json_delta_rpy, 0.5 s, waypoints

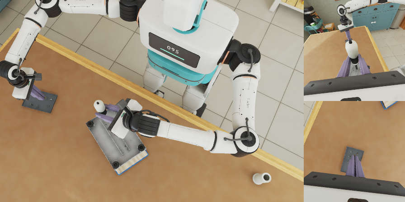R 494 -473 84, -2 8 -100, 93 38 1, 2. L 449 -132 270, 0 -78 -62, -100 0 -1, 29. Base. Camera 624 176 1220, -30 -16 -94, -49 87 0

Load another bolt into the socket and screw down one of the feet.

{"right": {"position": {"x": -52.3, "y": 102.9, "z": 74.0}, "rotation": {"roll": 47.8, "pitch": 17.0, "yaw": -7.8}, "grip": 0.00}, "left": {"position": {"x": -0.5, "y": 1.0, "z": -7.3}, "rotation": {"roll": 0.8, "pitch": 0.5, "yaw": 0.0}, "grip": 0.00}}
